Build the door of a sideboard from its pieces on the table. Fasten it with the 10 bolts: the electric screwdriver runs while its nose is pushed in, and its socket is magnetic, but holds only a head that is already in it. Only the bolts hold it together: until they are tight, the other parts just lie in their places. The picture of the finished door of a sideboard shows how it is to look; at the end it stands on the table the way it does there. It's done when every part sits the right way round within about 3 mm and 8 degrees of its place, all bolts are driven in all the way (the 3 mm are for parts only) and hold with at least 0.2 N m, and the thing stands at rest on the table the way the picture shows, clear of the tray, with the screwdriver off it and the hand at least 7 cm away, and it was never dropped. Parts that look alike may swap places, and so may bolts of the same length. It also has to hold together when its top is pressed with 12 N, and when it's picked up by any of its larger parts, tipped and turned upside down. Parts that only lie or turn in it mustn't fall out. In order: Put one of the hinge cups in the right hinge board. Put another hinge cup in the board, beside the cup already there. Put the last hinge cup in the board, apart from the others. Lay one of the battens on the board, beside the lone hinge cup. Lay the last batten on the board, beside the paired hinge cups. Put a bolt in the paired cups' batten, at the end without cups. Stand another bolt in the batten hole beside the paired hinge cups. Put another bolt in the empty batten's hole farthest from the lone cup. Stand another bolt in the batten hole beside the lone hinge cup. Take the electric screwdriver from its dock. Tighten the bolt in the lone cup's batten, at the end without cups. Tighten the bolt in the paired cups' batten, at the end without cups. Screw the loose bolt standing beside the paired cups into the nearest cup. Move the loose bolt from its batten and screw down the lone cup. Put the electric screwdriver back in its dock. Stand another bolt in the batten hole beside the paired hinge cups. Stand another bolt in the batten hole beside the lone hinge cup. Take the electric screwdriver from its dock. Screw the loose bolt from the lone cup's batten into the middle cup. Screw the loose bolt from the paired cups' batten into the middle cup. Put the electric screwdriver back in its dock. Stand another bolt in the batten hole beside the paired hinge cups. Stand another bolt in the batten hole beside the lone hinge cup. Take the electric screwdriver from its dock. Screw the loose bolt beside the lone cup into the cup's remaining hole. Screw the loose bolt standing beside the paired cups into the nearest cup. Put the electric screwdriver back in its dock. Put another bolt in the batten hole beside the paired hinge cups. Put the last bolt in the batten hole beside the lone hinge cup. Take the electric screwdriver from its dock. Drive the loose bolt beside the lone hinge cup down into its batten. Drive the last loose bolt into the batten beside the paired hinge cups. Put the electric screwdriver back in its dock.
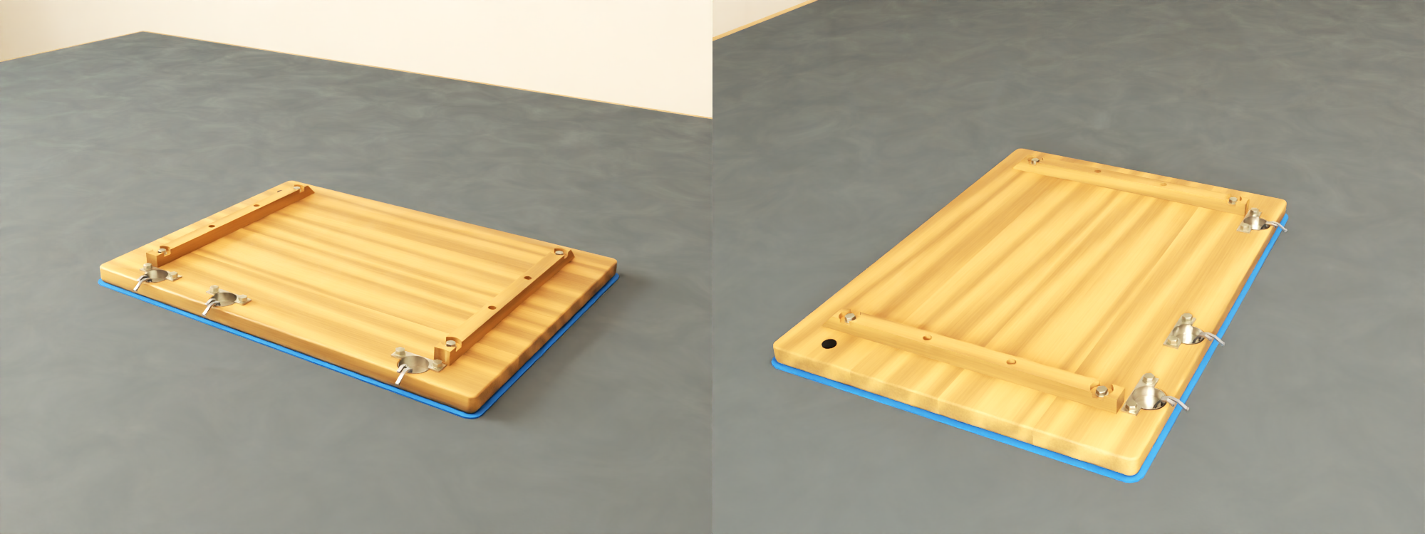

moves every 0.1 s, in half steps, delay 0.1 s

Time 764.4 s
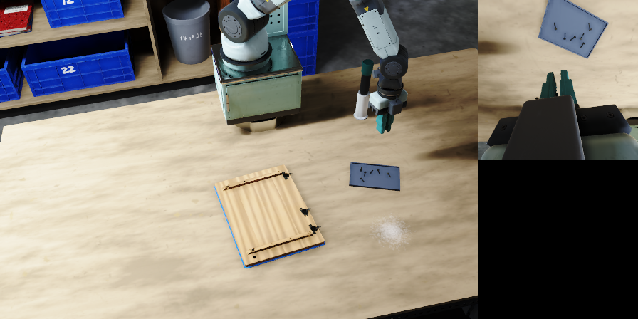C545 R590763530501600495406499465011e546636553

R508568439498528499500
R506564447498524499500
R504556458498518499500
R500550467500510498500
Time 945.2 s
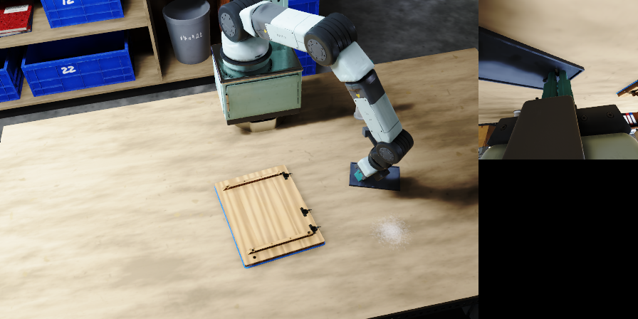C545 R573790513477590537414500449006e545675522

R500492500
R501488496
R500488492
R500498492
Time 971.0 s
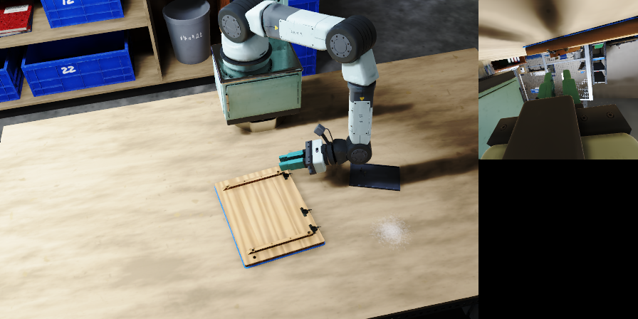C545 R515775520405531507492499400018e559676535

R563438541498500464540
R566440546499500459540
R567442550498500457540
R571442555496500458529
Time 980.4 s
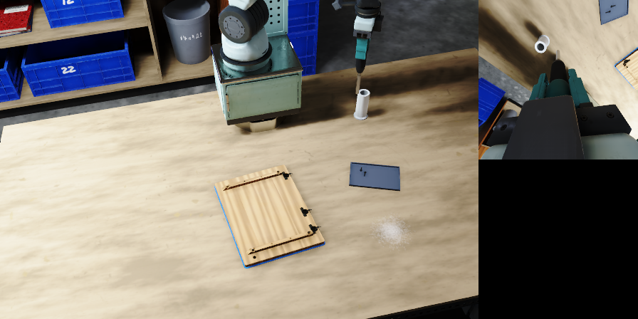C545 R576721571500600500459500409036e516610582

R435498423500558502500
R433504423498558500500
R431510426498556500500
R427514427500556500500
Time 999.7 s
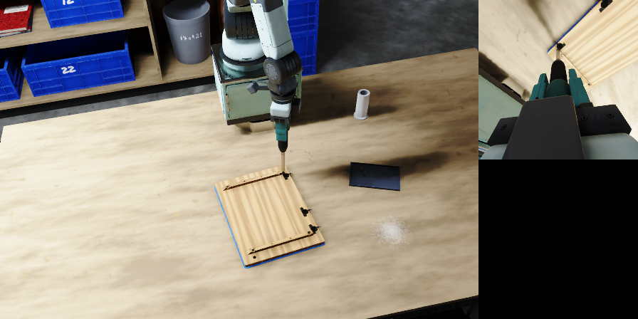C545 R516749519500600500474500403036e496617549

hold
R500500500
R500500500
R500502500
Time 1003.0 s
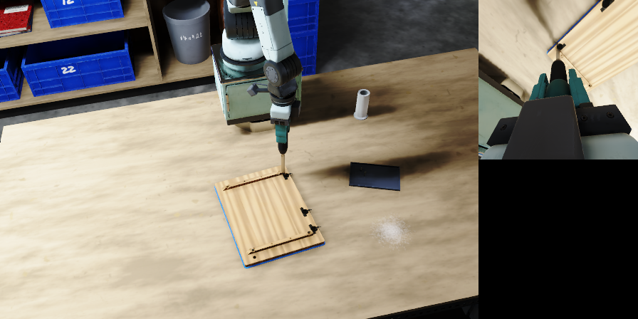C545 R516751519500600500474500403036e496618547

R500506500
hold
hold
hold
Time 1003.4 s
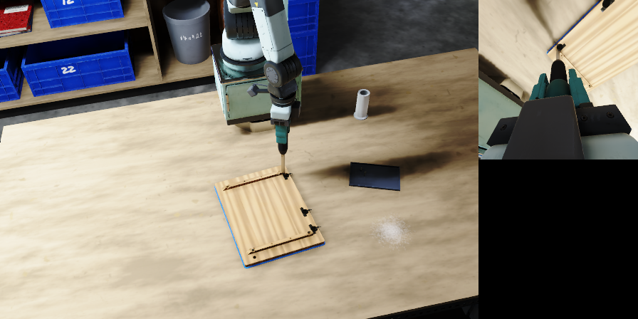C545 R516752519500600500474500403036e497618547

R500506500
hold
hold
hold
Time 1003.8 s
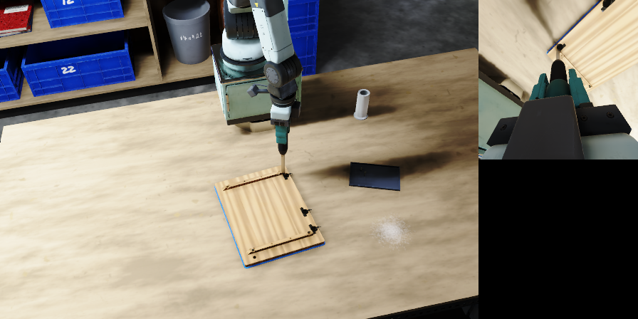C545 R516752519500600500474500403036e497619547

R498506500
hold
R500506500
hold
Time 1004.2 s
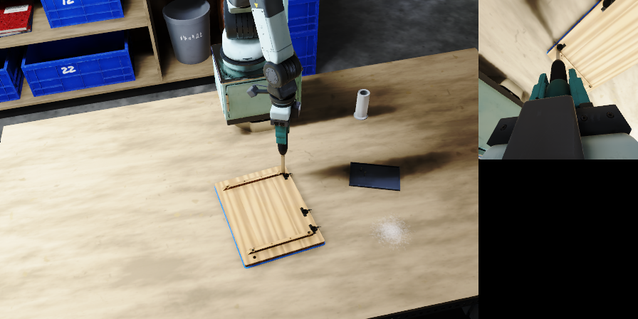C545 R516752519500600500474500403036e497619547

hold
hold
R498506500
hold
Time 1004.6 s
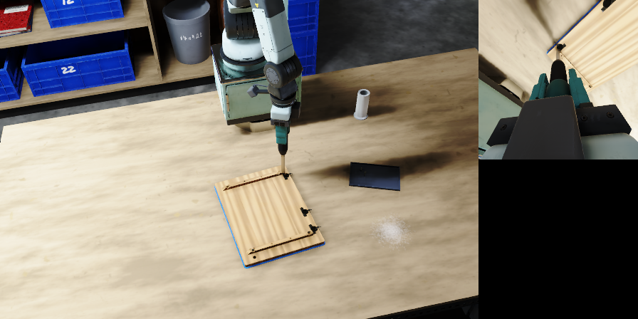C545 R516752519500600500474500403036e497619546

hold
hold
R500506500
hold
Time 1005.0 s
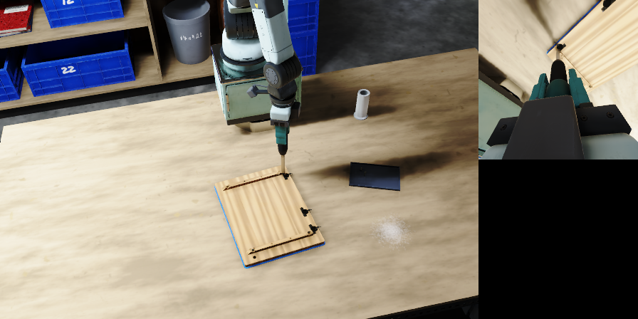C545 R516752519500600500474500403036e497619546

hold
hold
R500506500
hold
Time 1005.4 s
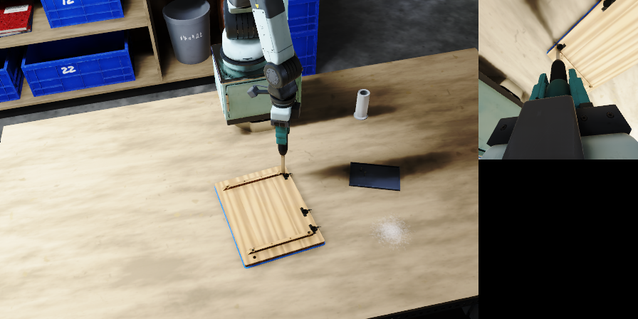C545 R516753519500600500474500403036e497619546

hold
R500506500
hold
hold
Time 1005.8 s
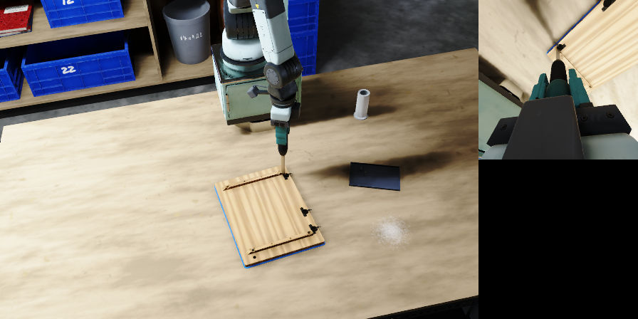C545 R516753519500600500474500403036e497619546

hold
R500506500
hold
hold
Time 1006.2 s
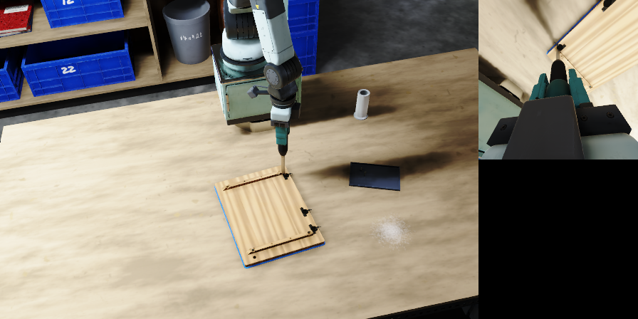C545 R516753519500600500474500403036e497619546

hold
hold
R498506500
hold
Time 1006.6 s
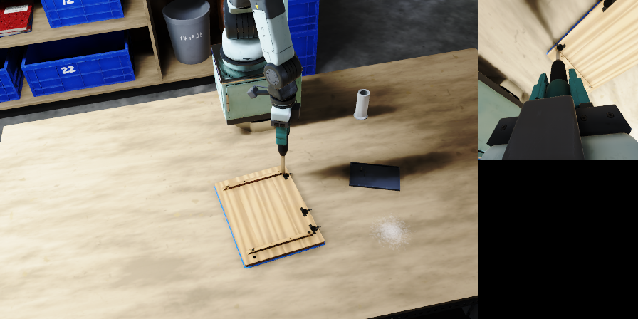C545 R516753519500600500474500403036e497619546

R500506500
hold
R500506500
hold
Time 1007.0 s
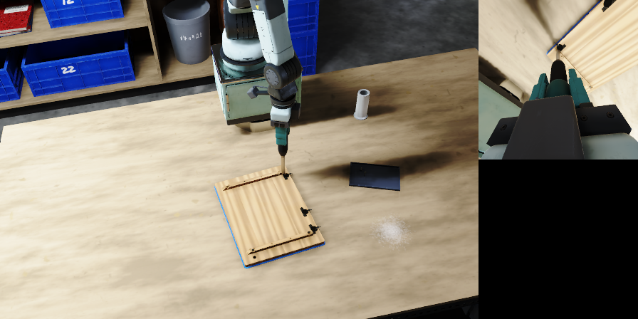C545 R516753519500600500474500403036e497619546

hold
hold
hold
hold
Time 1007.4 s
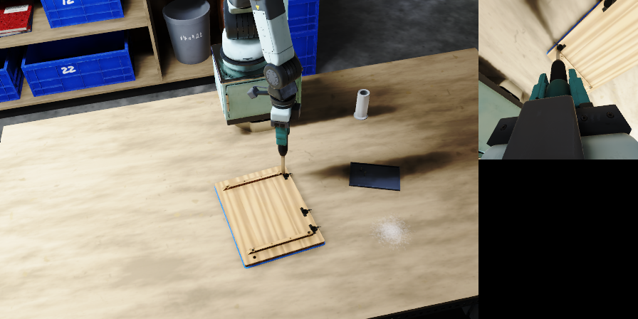C545 R516753519500600500474500403036e498619545

hold
hold
hold
hold
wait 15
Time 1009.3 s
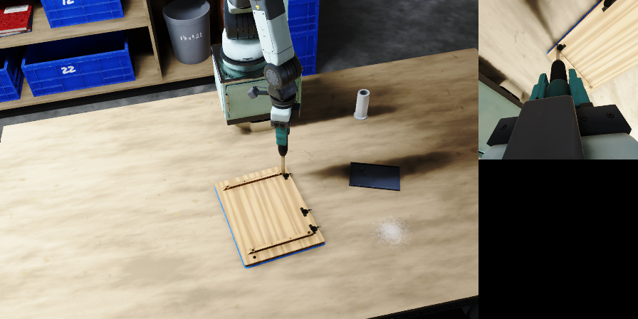C545 R516753519500600500474500403036e498619545

hold
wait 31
R500500500
R500494502
R500490502
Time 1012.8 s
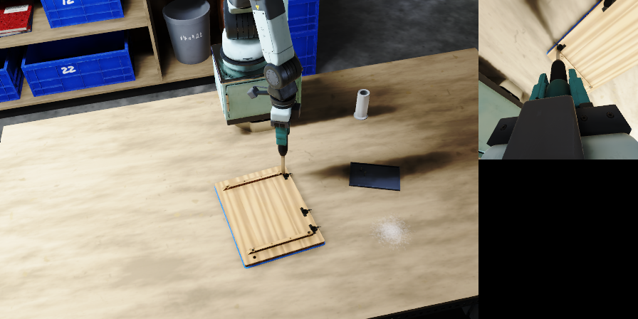C545 R516753519500600500474500403036e497619546

R500488502
R502482500
R502478500
R503478495
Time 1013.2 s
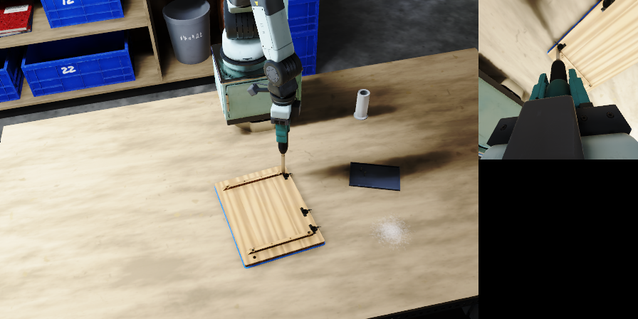C545 R516751520500600500474500403036e497618548

R504476491500502500500
R506478480500516500500
R507480468500532500500
R511482450500544500500
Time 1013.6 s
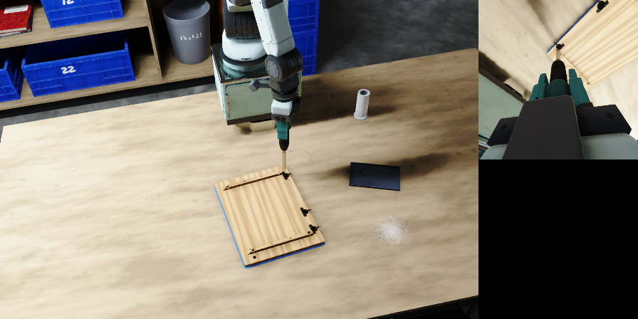C545 R517746518500600500470500405036e495616551

R514484439500556500500
R517488432500562500500
R518492430500566500500
R516494428500566500500
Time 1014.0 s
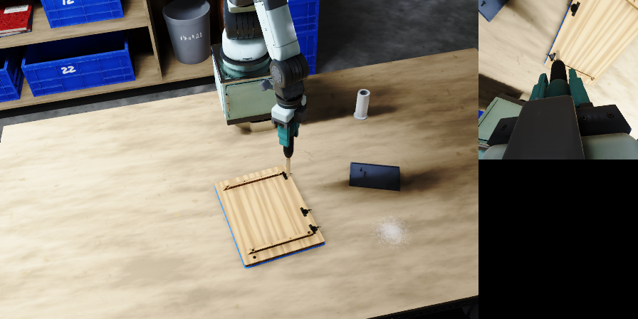C545 R519743506500600500437500423036e498618548

R514494429498564500500
R515496425498566500500
R518500426500566500500
R516504426500566498500
